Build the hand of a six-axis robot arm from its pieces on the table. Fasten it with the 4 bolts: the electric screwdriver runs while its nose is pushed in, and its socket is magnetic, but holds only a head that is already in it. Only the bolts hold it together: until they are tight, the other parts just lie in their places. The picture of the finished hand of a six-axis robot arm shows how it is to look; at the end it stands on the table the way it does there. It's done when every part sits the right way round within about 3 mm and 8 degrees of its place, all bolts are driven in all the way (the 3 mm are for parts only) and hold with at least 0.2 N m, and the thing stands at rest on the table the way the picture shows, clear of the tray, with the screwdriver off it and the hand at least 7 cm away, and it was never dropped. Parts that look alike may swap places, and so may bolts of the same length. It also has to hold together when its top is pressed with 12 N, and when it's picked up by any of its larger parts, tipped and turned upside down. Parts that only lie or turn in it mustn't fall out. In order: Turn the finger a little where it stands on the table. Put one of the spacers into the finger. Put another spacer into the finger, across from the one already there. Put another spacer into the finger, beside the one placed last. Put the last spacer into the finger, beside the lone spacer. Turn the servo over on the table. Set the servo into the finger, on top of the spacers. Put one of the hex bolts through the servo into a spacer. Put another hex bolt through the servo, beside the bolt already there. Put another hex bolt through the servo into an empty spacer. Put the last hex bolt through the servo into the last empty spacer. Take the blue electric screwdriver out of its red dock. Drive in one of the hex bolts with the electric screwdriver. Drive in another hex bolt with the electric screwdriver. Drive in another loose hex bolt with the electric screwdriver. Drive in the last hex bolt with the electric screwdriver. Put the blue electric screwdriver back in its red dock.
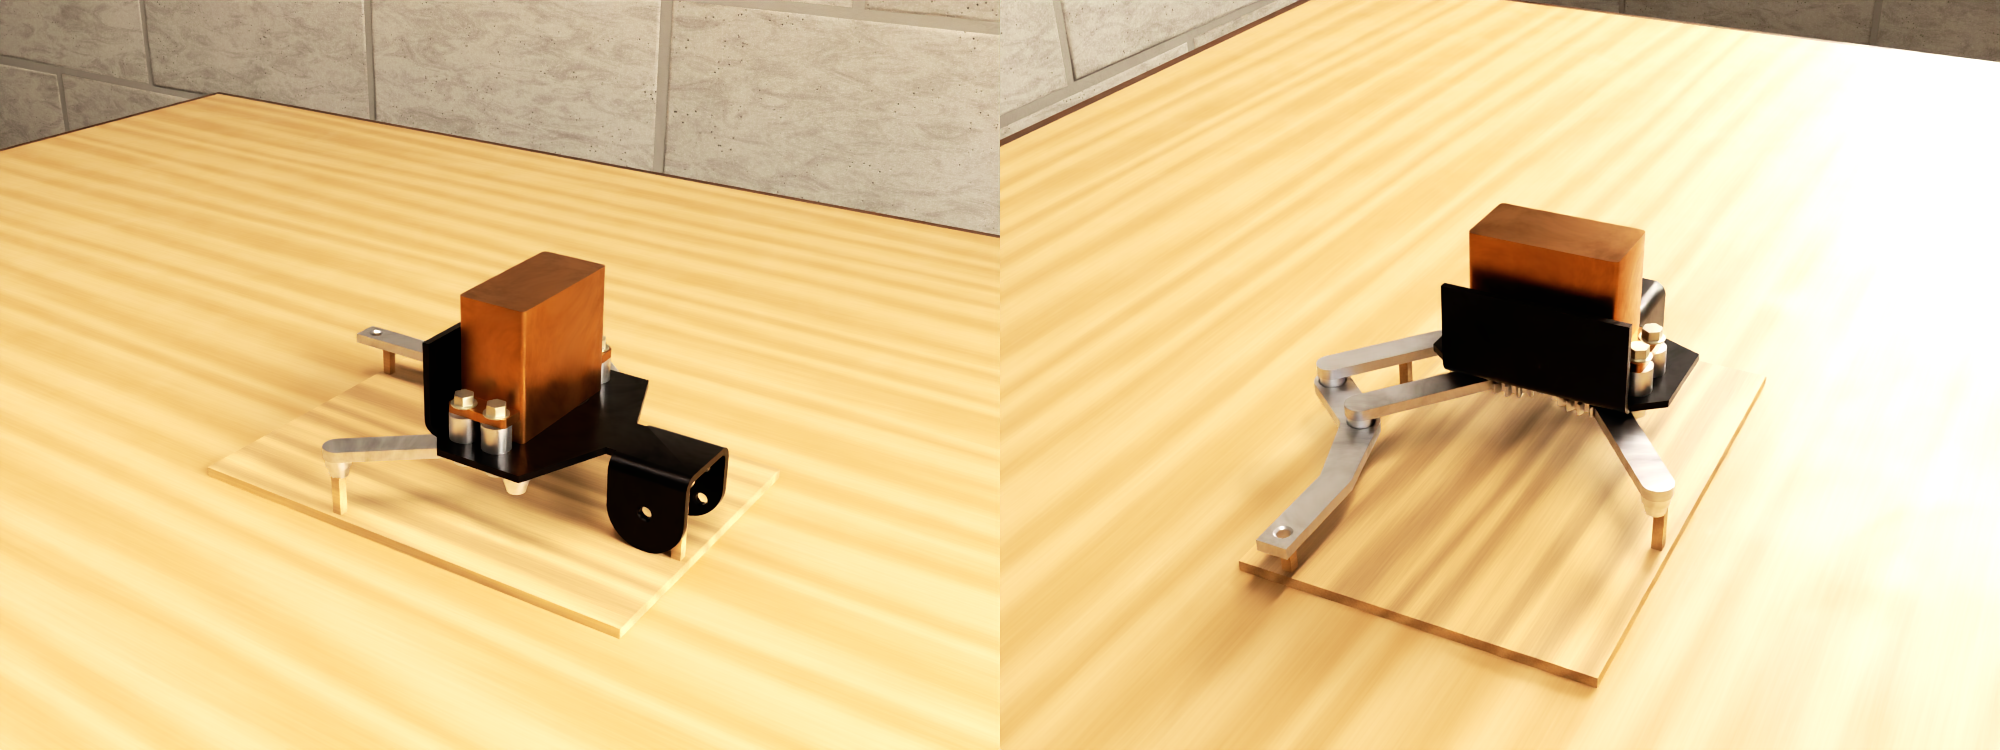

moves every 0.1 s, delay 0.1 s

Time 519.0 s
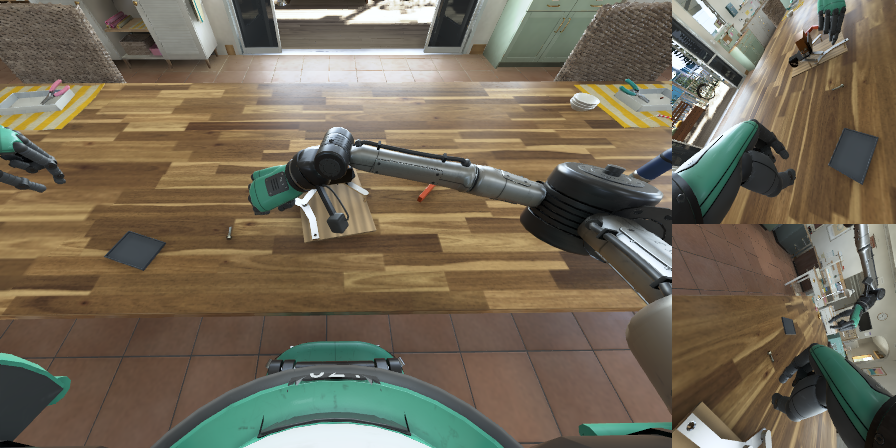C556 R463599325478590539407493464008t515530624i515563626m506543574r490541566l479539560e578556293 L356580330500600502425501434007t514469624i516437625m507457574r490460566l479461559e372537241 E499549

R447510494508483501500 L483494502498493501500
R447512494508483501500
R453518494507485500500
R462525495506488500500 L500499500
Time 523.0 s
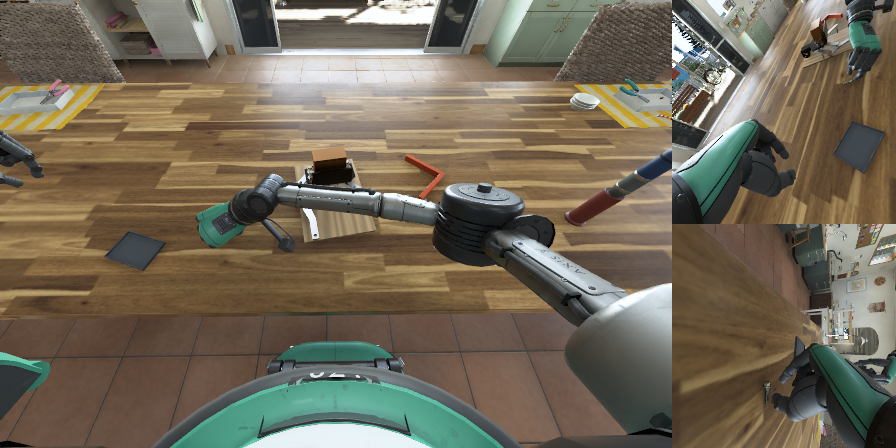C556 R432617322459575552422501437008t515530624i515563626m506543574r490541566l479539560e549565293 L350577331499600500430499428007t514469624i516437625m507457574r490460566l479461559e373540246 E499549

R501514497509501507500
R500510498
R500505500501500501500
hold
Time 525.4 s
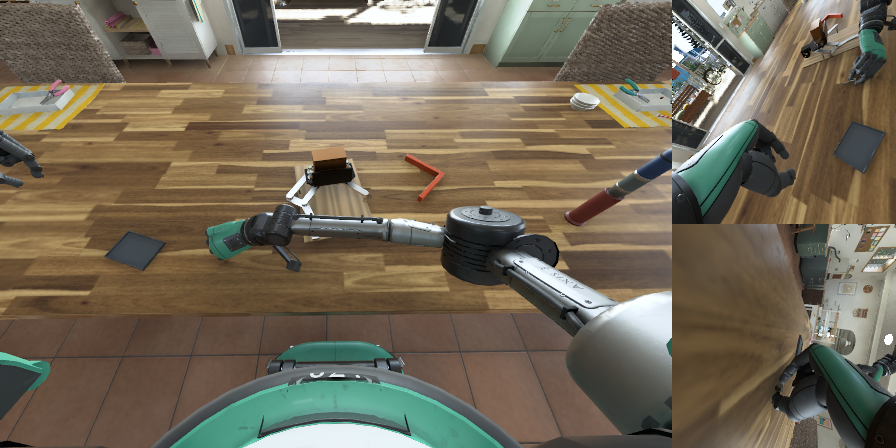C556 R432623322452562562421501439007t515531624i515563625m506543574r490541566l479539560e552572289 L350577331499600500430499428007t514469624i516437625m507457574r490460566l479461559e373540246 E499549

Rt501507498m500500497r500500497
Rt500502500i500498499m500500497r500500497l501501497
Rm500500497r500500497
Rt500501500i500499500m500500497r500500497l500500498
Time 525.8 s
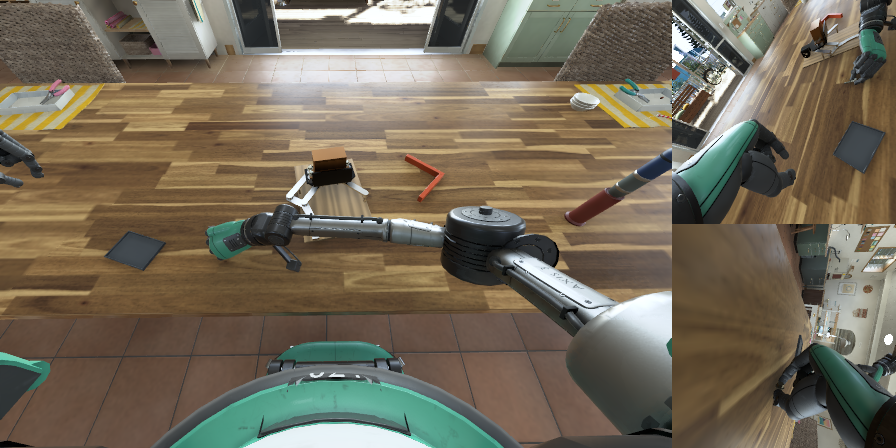C556 R432623322452562562421501439001t516536623i516560624m506543571r490541562l479539556e552572289 L350577331499600500430499428007t514469624i516437625m507457574r490460566l479461559e373540246 E499549

Rm500500497r500501498l499501498
R501499500t500502500i500497500l499501499
Rt500506498i501494498m500501498r500501499l500501499
Rm500500497r500501498l500501499
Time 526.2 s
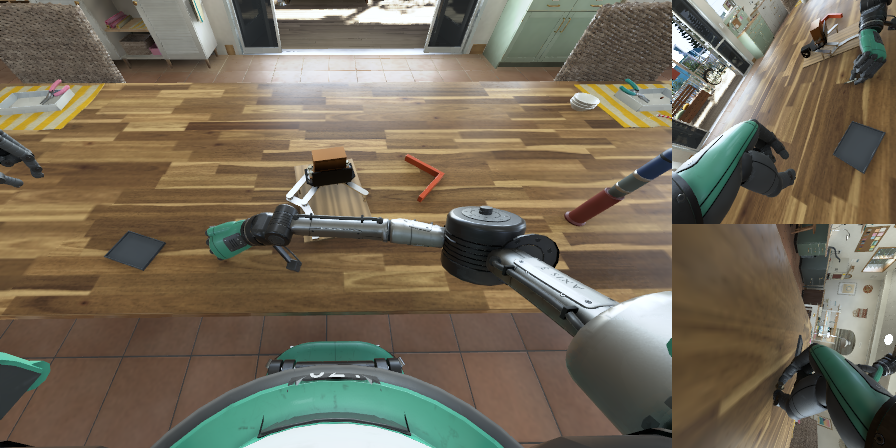C556 R432623322452562562421501439001t515535623i516560625m506544567r490542559l479541553e553572289 L350577331499600500430499428007t514469624i516437625m507457574r490460566l479461559e373540246 E499549

Rt501508498i501493498m500500497l500501498
Rm500501497r500501498
hold
hold
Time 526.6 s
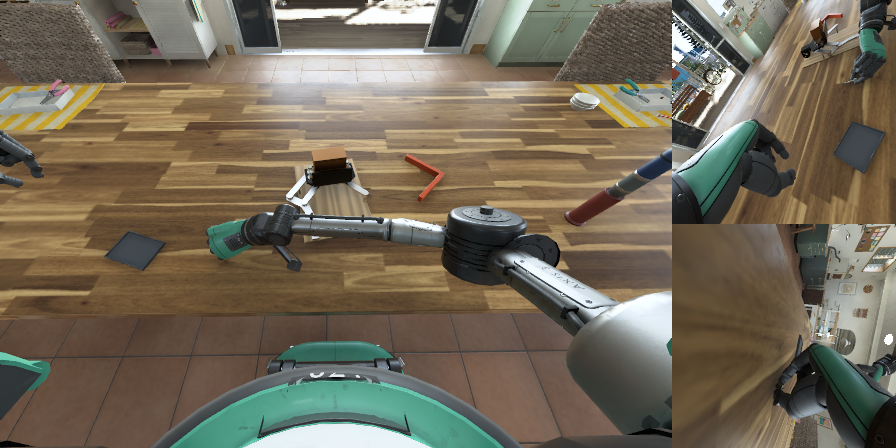C556 R432622322452562562421501439000t515537623i516559625m506544564r490543557l478542552e553571289 L350577331499600500430499428007t514469624i516437625m507457574r490460566l479461559e373540246 E499549

Ri501492498
Rt500507498
hold
hold
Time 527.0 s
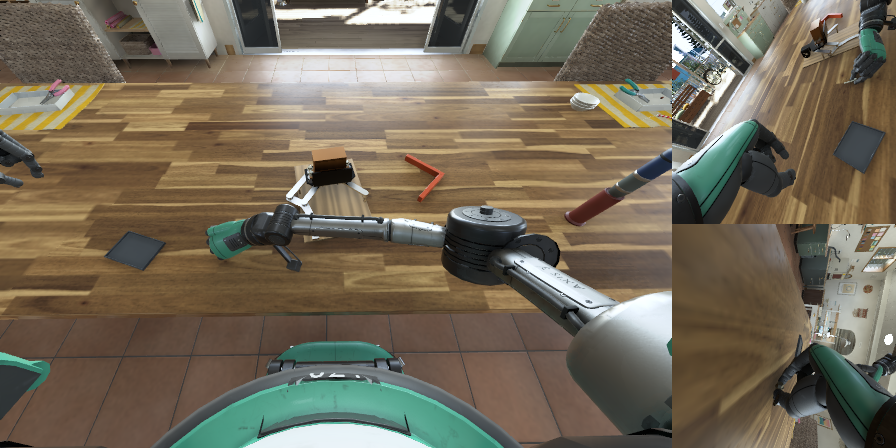C556 R432622322452562562421501439000t515537624i516559625m506545563r490543556l478542551e553571289 L350577331499600500430499428007t514469624i516437625m507457574r490460566l479461559e373540246 E499549

hold
R500500500
hold
hold
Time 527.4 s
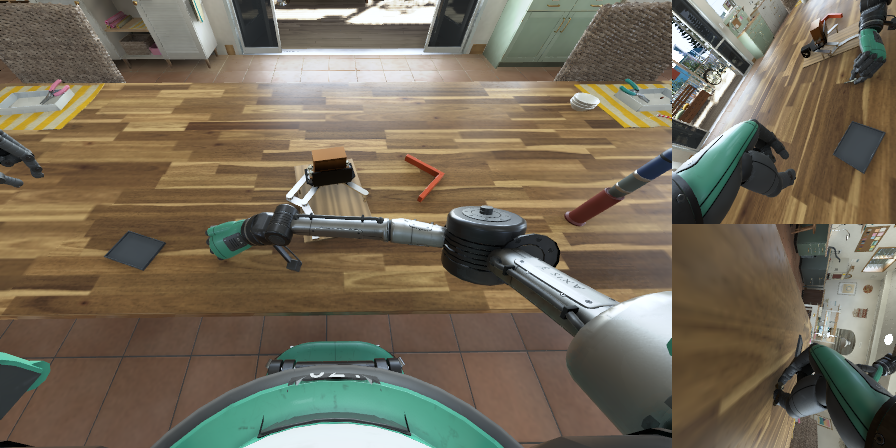C556 R432622322452562562421501439000t515537624i516559625m506545563r490543556l478542551e553571289 L350577331499600500430499428007t514469624i516437625m507457574r490460566l479461559e373540246 E499549

hold
hold
hold
hold
hold
hold
hold
hold
hold
Rt501508498
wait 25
R500497500
R500489500
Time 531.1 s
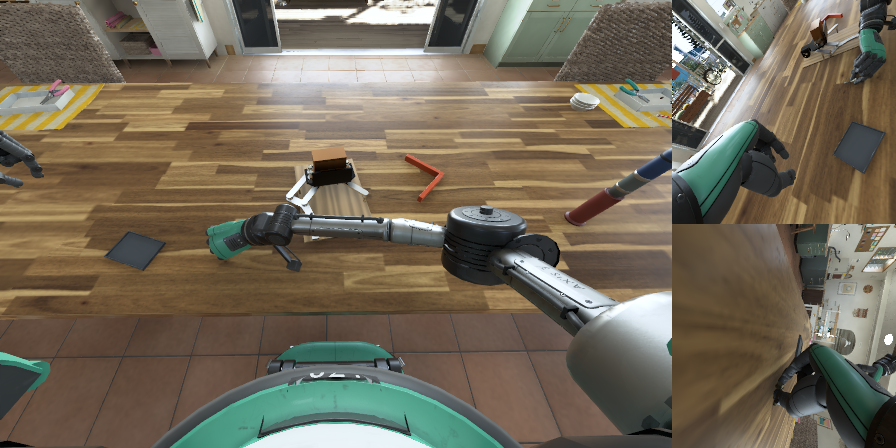C556 R432622322452562562421501439000t515537624i516559625m506545563r490543556l478542551e553571289 L350577331499600500430499428007t514469624i516437625m507457574r490460566l479461559e373540246 E499549

R502478501499501501500
R507465503497502502500
R513456507494504503500
R521453512490507505500
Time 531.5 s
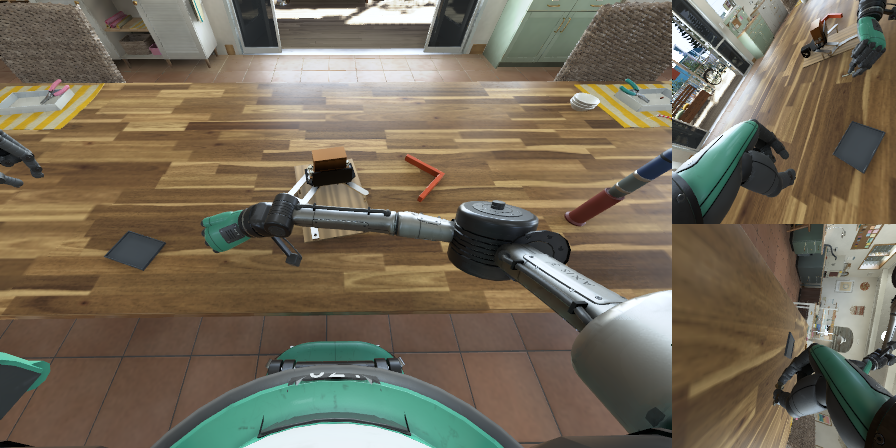C556 R434612322452563562420498440000t515537624i516559625m506545563r490543556l478542551e555570290 L350577331499600500430499428007t514469624i516437625m507457574r490460566l479461559e373540246 E499549

R528456515487509507500
R532458517486510509500
R534460518485510509500
R535462519484511509500
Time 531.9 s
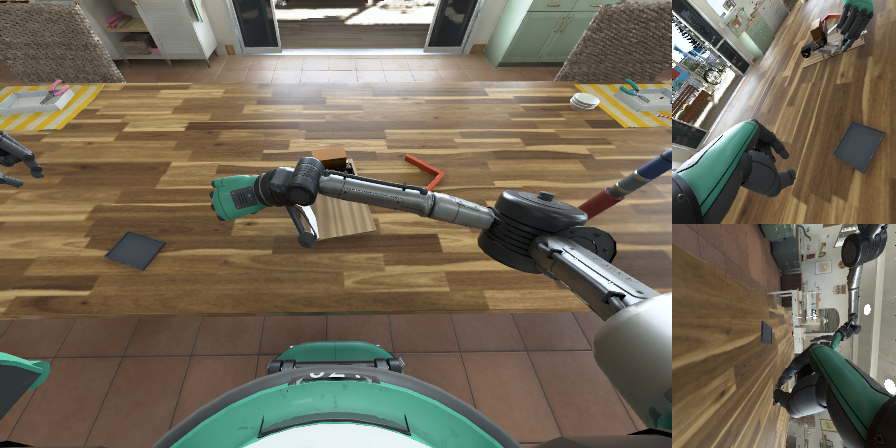C556 R446595328453568556414480453000t515537624i516559625m506545563r490543556l478542551e567566291 L350577331499600500430499428007t514469624i516437625m507457574r490460566l479461559e373540246 E499549

R537464521483512510500
R539468522482512511500
R542472523482513511500
R544476523481513511500
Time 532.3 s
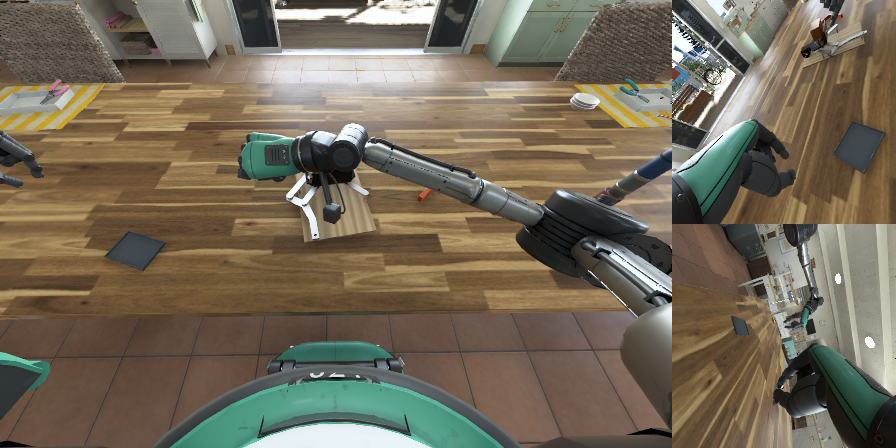C556 R461581336451574546413458475000t515537624i516559625m506545563r490543556l478542551e580564288 L350577331499600500430499428007t514469624i516437625m507457574r490460566l479461559e373540246 E499549

R545480523480514511500
R547484524479515512500
R548487525479515512500e527496483
R549493526479515513500
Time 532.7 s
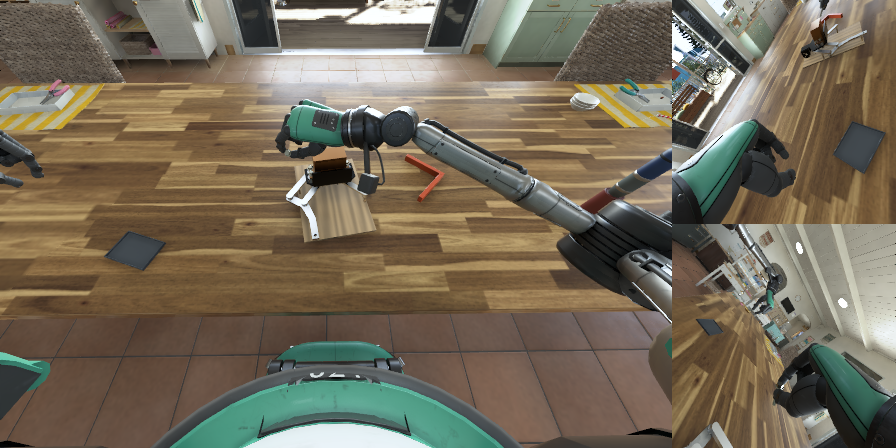C556 R480573345447577535419441506000t515537624i516559625m506545563r490543556l478542551e592563282 L350577331499600500430499428007t514469624i516437625m507457574r490460566l479461559e373540246 E499549

R549498526479515513500
R549506525479515512500
R548512525479515512500
R546519524480514512500
